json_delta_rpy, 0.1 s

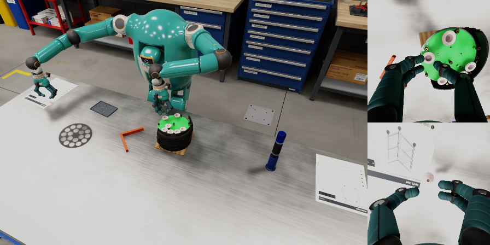R 469 -571 57, 0 0 -100, -25 97 0, 34, tips 0 -26 129, 12 25 131, -12 25 131. L 418 216 157, 0 11 -99, 12 99 10, 18, tips 0 18 145, 12 -16 147, -12 -17 147. Base. Camera 1307 725 1007, -68 -30 -67, -40 91 -1

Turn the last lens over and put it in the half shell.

{"right": {"position": {"x": 0.2, "y": -0.1, "z": -9.9}}}
